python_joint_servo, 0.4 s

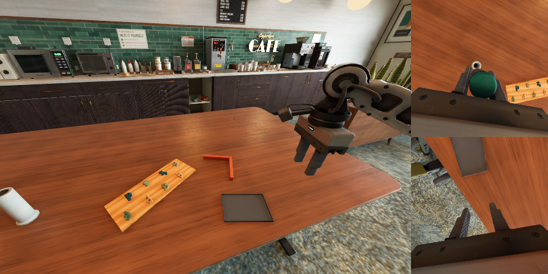R joints 78 71 -56 115 -84 112 -36, 369 -328 181, 0 1 -100, 98 -17 0, 41. L joints 123 74 -92 92 -95 100 -146, 456 466 301, 39 14 -91, 34 -94 0, 32. Torso joints 300. Base. Head -10 31. Camera 129 -16 437, 85 -15 -51, -18 -98 0
right.servo_j([1.356, 1.244, -0.976, 2.002, -1.460, 1.948, -0.636])
right.gripper.move(0.041)
left.servo_j([2.150, 1.296, -1.611, 1.598, -1.654, 1.743, -2.541])
left.gripper.move(0.032)
torso.move(0.300)
base.move(0.000, 0.000, 0.000)
head.move(-0.181, 0.533)

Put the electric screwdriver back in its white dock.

right.servo_j([1.356, 1.245, -0.976, 2.003, -1.460, 1.948, -0.635])
left.servo_j([2.071, 1.296, -1.634, 1.576, -1.679, 1.642, -2.552])
left.gripper.move(0.023)
